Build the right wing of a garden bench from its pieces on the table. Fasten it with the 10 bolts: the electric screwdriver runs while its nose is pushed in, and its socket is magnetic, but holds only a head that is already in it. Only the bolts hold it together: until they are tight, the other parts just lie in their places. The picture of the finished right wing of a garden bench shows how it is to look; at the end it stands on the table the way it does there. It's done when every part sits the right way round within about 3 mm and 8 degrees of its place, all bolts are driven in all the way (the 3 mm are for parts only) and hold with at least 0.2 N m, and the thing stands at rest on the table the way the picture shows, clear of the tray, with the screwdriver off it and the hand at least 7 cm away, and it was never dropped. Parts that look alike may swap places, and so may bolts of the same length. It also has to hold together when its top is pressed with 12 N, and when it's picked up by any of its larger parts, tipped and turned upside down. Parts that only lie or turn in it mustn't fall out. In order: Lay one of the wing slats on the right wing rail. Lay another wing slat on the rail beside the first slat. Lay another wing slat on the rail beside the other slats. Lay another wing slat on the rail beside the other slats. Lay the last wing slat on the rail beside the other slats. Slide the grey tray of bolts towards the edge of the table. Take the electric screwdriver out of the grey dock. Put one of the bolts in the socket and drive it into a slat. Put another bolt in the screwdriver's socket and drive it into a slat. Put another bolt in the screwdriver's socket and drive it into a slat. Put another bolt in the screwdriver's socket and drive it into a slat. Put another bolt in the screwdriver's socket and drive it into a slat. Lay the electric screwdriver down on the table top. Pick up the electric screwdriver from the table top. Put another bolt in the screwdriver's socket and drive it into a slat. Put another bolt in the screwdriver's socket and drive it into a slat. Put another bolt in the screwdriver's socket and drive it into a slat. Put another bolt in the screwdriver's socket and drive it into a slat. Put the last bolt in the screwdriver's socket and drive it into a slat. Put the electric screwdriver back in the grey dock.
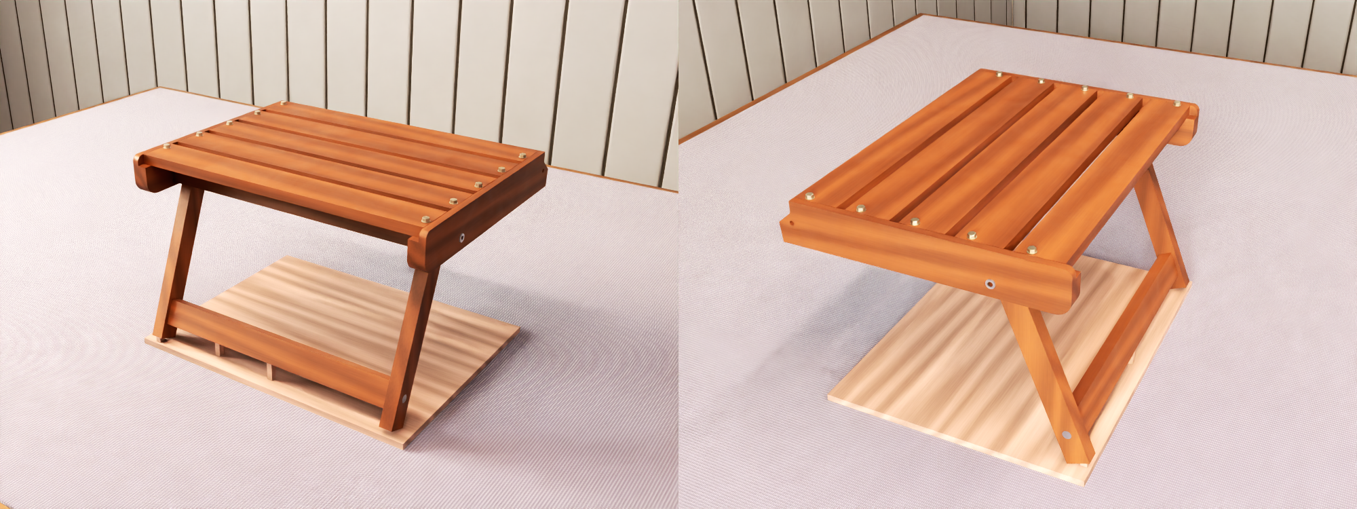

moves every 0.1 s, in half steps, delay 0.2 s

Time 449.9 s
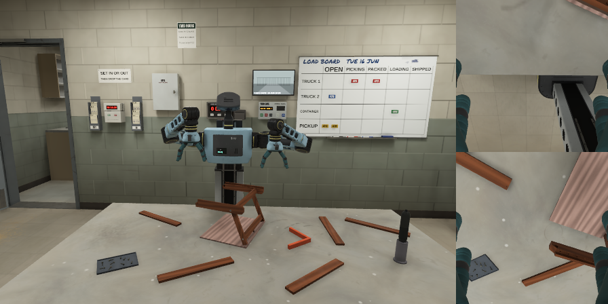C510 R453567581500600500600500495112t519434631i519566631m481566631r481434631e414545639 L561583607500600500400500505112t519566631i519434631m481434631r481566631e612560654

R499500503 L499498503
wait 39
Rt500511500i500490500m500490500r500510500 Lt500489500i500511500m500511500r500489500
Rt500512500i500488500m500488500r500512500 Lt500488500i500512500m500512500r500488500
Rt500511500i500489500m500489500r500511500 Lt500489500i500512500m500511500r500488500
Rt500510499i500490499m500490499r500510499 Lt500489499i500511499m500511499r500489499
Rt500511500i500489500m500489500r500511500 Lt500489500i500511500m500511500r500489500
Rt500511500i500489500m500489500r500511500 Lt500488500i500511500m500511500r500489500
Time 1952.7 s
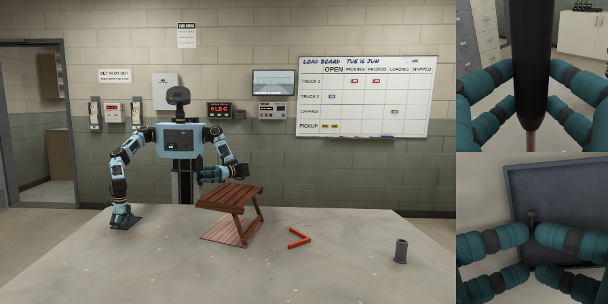C510 R366653566500600500526500597003t519490609i519510609m481510609r481490609e341579636 L468580543412500453453501588021t519519630i519482629m481482629r481519630e504595643

Lt500476489i499532483m499533482r499462477
R499500503 Li499532482m499533481r499462476
Li499532482m499534481r499463477
Li499533481m499535480r499463477
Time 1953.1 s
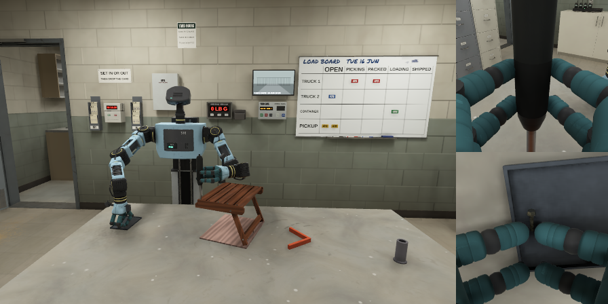C510 R366653566500600500526500597003t519490609i519510609m481510609r481490609e341579636 L468580543412500453453501588021t519519630i519482629m481482630r481519630e504595643

Li499534481m499535480r499464478
Li499534481m499535480r499464478
L499484503i499534481m499535480r499464478
L501438502i499534481m499535480r499464478
L501414502i499534481m499535480r499464478
L500424504i499534481m499535480r499464478
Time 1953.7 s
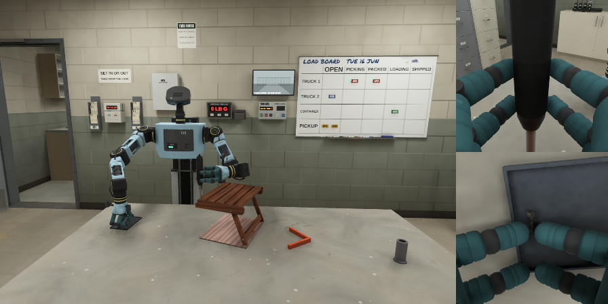C510 R366654566500600500526500597003t519490609i519510609m481510609r481490609e341579636 L468579543412501453453501588021t519519630i519482630m481481630r481519630e505594643

Li499534480m499535480r499464477
L498486505i499534480m499535480r499464477
Li499534481m499535480r499464478
Li499534481m499535480r499464478
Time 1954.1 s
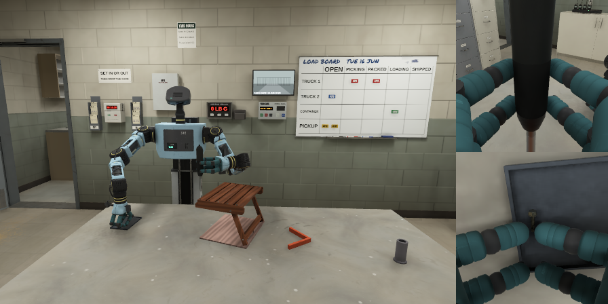C510 R366653566500600500526500597003t519490609i519510609m481510609r481490609e340579636 L468568543412501453453500588021t519519630i519482630m481481630r481519630e506592641

Li499534481m499535480r499464478
Li499534481m499535480r499464478
Li499534481m499535480r499464478
Li499534481m499535480r499464478
Li499534481m499535480r499464478
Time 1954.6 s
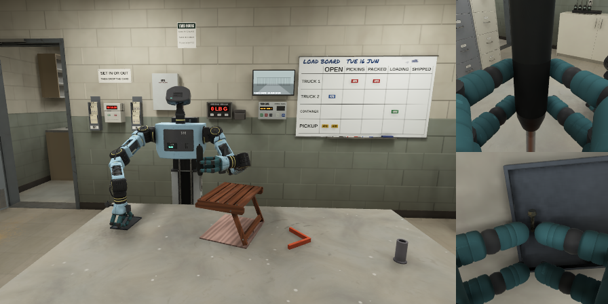C510 R366653566500600500526500597003t519490609i519510609m481510609r481490609e340579636 L468568543412500453453500588021t519519630i519482630m481481630r481519630e506592641

Li499534481m499535480r499464478
Li499534481m499535480r499464478
Li499534481m499535480r499464478
Li499534481m499535480r499464478
Li499534481m499535480r499464478
Li499534481m499535480r499464478
Li499534481m499535480r499464478
Li499534481m499535480r499464478
Li499534481m499535480r499464478
Li499534481m499535480r499464478
Li499534481m499535480r499464478
Li499534481m499535480r499464478
Li499534481m499535480r499464478
Li499534481m499535480r499464478
Li499534481m499535480r499464478
Li499534481m499535480r499464478
Li499534481m499535480r499464478
Li499534481m499535480r499464478
Li499534481m499535480r499464478
Li499534481m499535480r499464478
Li499534481m499535480r499464478
Li499534481m499535480r499464478
Li499534481m499535480r499464478
Li499534481m499535480r499464478
Li499534481m499535480r499464478
Li499534481m499535480r499464478
Li499534481m499535480r499464478
Li499534481m499535480r499464478
Li499534481m499535480r499464478
Li499534481m499535480r499464478
Li499534481m499535480r499464478
Li499534481m499535480r499464478
Li499534480m499535480r499464477
Li499534480m499535480r499464477
Li499534481m499535480r499464478
Li499534481m499535480r499464478
Li499534481m499535480r499464478
Li499534481m499535480r499464478
Li499534481m499535480r499464478
Li499534481m499535480r499464478
Li499534481m499535480r499464478
Li499534481m499535480r499464478
Li499534481m499535480r499464478
Li499534481m499535480r499464478
Li499534481m499535480r499464478
Li499534481m499535480r499464478
Li499534481m499535480r499464478
Li499534481m499535480r499464478
Li499534481m499535480r499464478
Li499534481m499535480r499464478
Li499534481m499535480r499464478
Li499534481m499535480r499464478
Li499534481m499535480r499464478
Li499534481m499535480r499464478
Li499534481m499535480r499464478
Li499534481m499535480r499464478
Li499534481m499535480r499464478
Li499534481m499535480r499464478
Li499534481m499535480r499464478
Li499534480m499535480r499464477
Li499534480m499535480r499464477
R497498503 Li499534481m499535480r499464478
R492498506501500502500 Li499534481m499535480r499464478
R485498506502500506500 Li499534481m499535480r499464478
R478498509502500510500 Li499534481m499535480r499464478
R472498512503500512500 Li499534481m499535480r499464478
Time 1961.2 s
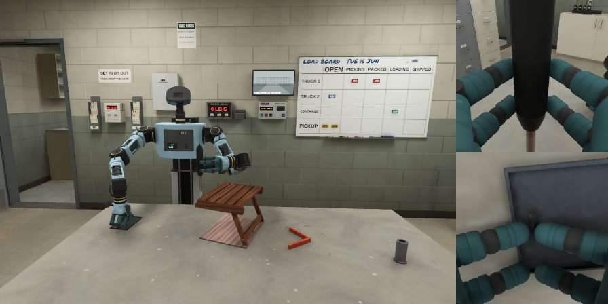C510 R365654566499600501526500597003t519490609i519510609m481510609r481490609e340579636 L468569543412500453453500588021t519519630i519482630m481481630r481519630e506592641

R469498513504500514500 Li499534481m499535480r499464478
R466496512504500514500 Li499534481m499535480r499464478
R466496512504500514500 Li499534481m499535480r499464478
R470498510504500514500 Li499534481m499535480r499464478
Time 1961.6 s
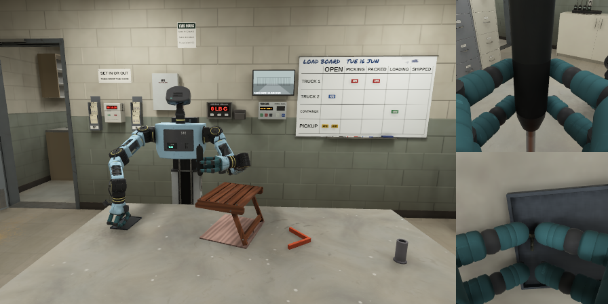C510 R360653568491600503526500597003t519490609i519510609m481510609r481490609e339578636 L468569543412500453453500588021t519519630i519482630m481481630r481519630e506592641

R474502511503500512500 Li499534481m499535480r499464477
R482504508 Li499534481m499535480r499464477
R490506506 Li499534481m499535480r499464478
R496506506501500502500 Li499534481m499535480r499464478
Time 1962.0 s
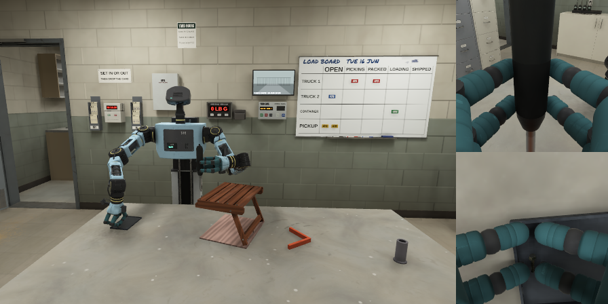C510 R355654569485599504526500597003t519490609i519510609m481510609r481490609e338578636 L468569542412500453453500588021t519519630i519482630m481481630r481519630e506592641

R501504508 Li499534481m499535480r499464478
R502502510 Li499534481m499535480r499464478
R502500510 Li499534481m499535480r499464478
R500500511 Li499534481m499535480r499464478
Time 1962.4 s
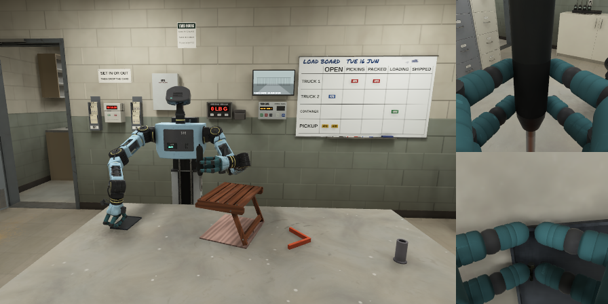C510 R355655569484599505526500597003t519490609i519510609m481510609r481490609e339579636 L468569542412500453453500588021t519519630i519482630m481481630r481519630e506592641

R500498511 Li499534481m499535480r499464478
R502498510 Li499534481m499535480r499464478
R502498510 Li499534481m499535480r499464478
R502498510 Li499534481m499535480r499464478
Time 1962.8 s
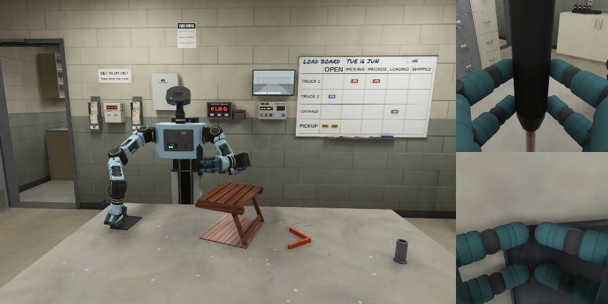C510 R355655571484599505526500597003t519490609i519510609m481510609r481490609e337579637 L468569543412500453453500588021t519519630i519482630m481481630r481519630e506592641

R500498511 Li499534481m499535480r499464478
R500494511e495494498 Li499534481m499535480r499464478
R501490508 Li499534481m499535480r499464478
R502482506 Li499534481m499535480r499464478
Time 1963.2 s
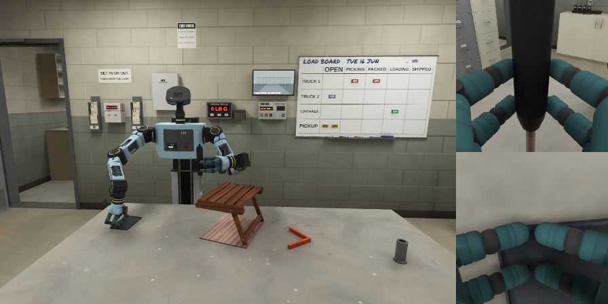C510 R355655572484599505526500597003t519490609i519510609m481510609r481490609e336579638 L468569543412500453453500588021t519519630i519482630m481481630r481519630e506592641

R505476502 Li499534481m499535480r499464478
R509474501 Li499534481m499535480r499464478
R509476501 Li499534481m499535480r499464478
R508482499 Li499534481m499535480r499464478
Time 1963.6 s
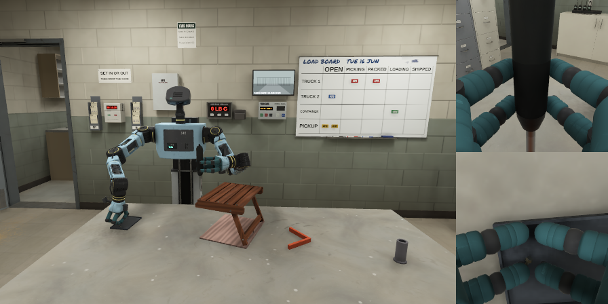C510 R356651572484599505526500597003t519490609i519510609m481510609r481490609e334577637 L468568543412500453453500588021t519519630i519482630m481481630r481519630e506592641

Li499534481m499535480r499464478
R501494502 Li499534481m499535480r499464478
Li499534481m499535480r499464478
Li499534480m499535480r499464477
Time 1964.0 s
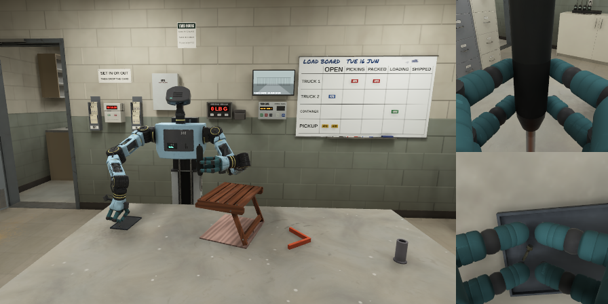C510 R357649572484599505526500597003t519490609i519510609m481510609r481490609e335576637 L468569542412500453453500588021t519519630i519482630m481481630r481519630e506592641

Li499534480m499535480r499464477
Li499534481m499535480r499464478
Li499534481m499535480r499464478
Li499534481m499535480r499464478
Li499534481m499535480r499464477
Li499534481m499535480r499464477
Li499534481m499535480r499464478
Li499534481m499535480r499464478
Li499534481m499535480r499464478
Li499534481m499535480r499464478
Li499534481m499535480r499464478
Li499534481m499535480r499464478
Li499534481m499535480r499464477
Li499534481m499535480r499464477
Li499534481m499535480r499464478
R501500502500502500500 Li499534481m499535480r499464478
R503500501499504498500 Li499534481m499535480r499464478
R506502500498510496500 Li499534481m499535480r499464478
R513506495495516493500 Li499534481m499535480r499464477
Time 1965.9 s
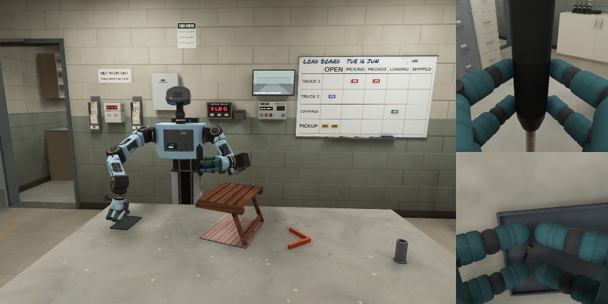C510 R358649572484599505527500596003t519490609i519510609m481510609r481490609e335576637 L468569543412500453453500588021t519519630i519482630m481481630r481519630e506592641

R518508490494524490500 Li499534481m499535480r499464477
R522510486492530486500 Li499534481m499535480r499464478
R526512485493532483500 Li499534481m499535480r499464478
R524512486494532485500 Li499534481m499535480r499464478
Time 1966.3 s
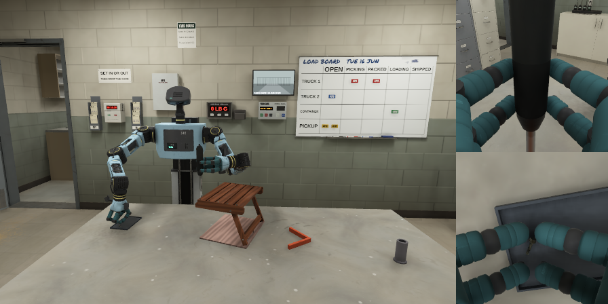C510 R361651570490599504539500592003t519490609i519510609m481510609r481490609e337577636 L468569543412500453453500588021t519519630i519482630m481481630r481519630e506592641

R523510488492530486500 Li499534481m499535480r499464478
R517508493494524490500 Li499534481m499535480r499464477
R511504495494516492500 Li499534481m499535480r499464477
Li499534481m499535480r499464478
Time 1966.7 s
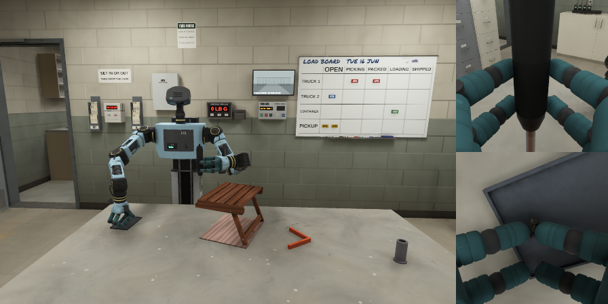C510 R365653567498600501554500584003t519490609i519510609m481510609r481490609e339579636 L468569542412500453453500588021t519519630i519482630m481481630r481519630e506592641

Li499534481m499535480r499464478
Li499534481m499535480r499464478
Li499534481m499535480r499464477
Li499534481m499535480r499464477
Li499534481m499535480r499464478
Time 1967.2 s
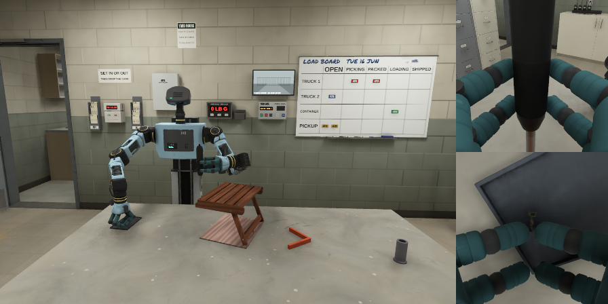C510 R366653567501600500557500582003t519490609i519510609m481510609r481490609e339579636 L468569543412500453453500588021t519519630i519482630m481481630r481519630e506592641

Li499534481m499535480r499464478
Li499534481m499535480r499464478
Li499534481m499535480r499464477
Li499534481m499535480r499464477
Li499534481m499535480r499464478
Li499534481m499535480r499464478
Li499534481m499535480r499464478
Li499534481m499535480r499464477
Li499534481m499535480r499464477
Li499534481m499535480r499464478
Li499534481m499535480r499464478
Li499534481m499535480r499464478
Li499534481m499535480r499464477
Li499534481m499535480r499464477
Li499534481m499535480r499464478
Li499534481m499535480r499464478
Li499534481m499535480r499464478
Li499534481m499535480r499464477
Li499534481m499535480r499464477
Li499534481m499535480r499464478
Li499534481m499535480r499464478
Li499534481m499535480r499464478
Li499534481m499535480r499464477
R499500503 Li499534481m499535480r499464477
R499502503500502500500 Li499534481m499535480r499464478
R499506503 Li499534481m499535480r499464478
R499512503 Li499534481m499535480r499464478
R500514504500502500500 Li499534481m499535480r499464477
R500512504 Li499534481m499535480r499464477
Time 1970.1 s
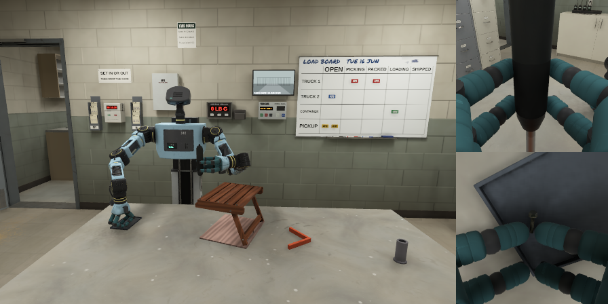C510 R365655566501600500558500582003t519490609i519510609m481510609r481490609e340580636 L468569543412500453453500588021t519519630i519482630m481481630r481519630e506592641

R500510504 Li499534481m499535480r499464477
R500510504r500499501 Li499534481m499535480r499464478
R500510504 Li499534481m499535480r499464478
R500510504r500498503 Li499534481m499535480r499464478
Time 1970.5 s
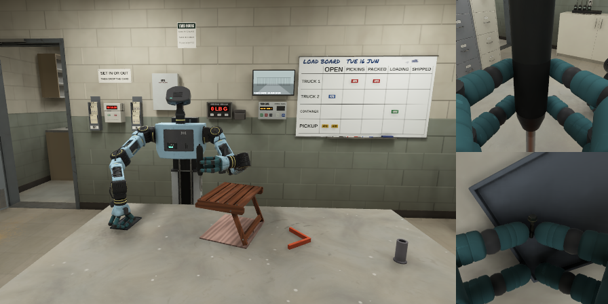C510 R366656567501600500559500581003t519490609i519510609m481510609r481492607e341580636 L468568543412500453453500588021t519519630i519482630m481481630r481519630e506592641

R500512504r500497505 Li499534481m499535480r499464477
Rt500499500 Li499534481m499535480r499464477
Rt500504500i500495500m500495500r500500505 Li499534481m499535480r499464478
Rt500505500r500501504 Li499534481m499535480r499464478
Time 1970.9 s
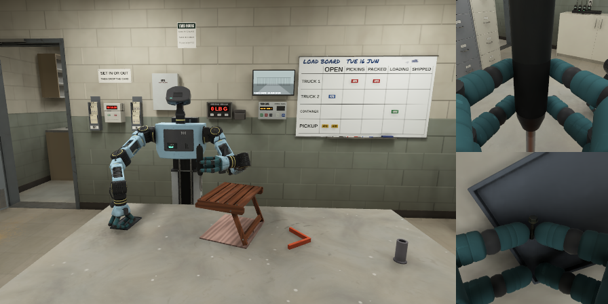C510 R366656566501600500559500581003t519491609i519510609m481510609r481492606e342581636 L468568543412500453453500588021t519519630i519482630m481481630r481519630e506592641

R499512507m500495500 Li499534481m499535480r499464478
Rt500501501i500500501r500501504 Li499534481m499535480r499464477
R498512505t500501499i500498499m500498498r500499502 Li499534481m499535480r499464477
Rt500502499i500497498m500496498r500501501 Li499534481m499535480r499464478
